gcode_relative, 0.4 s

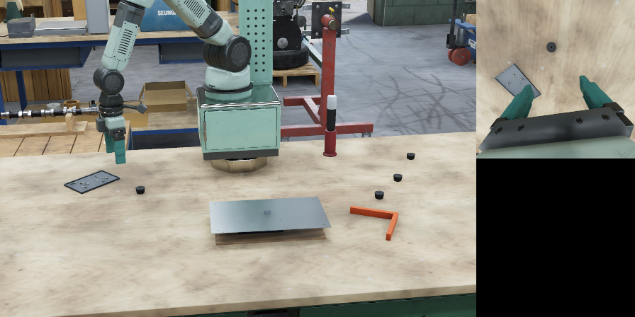R 222 -384 141, 1 0 -100, 94 34 0, 90. Camera 2013 -197 838, -92 9 -38, 10 99 -2

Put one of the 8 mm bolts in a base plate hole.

G91 G1 X-79.3 Y-40.2 Z4.8 A0.4 B0.2 C4.0 S90.4
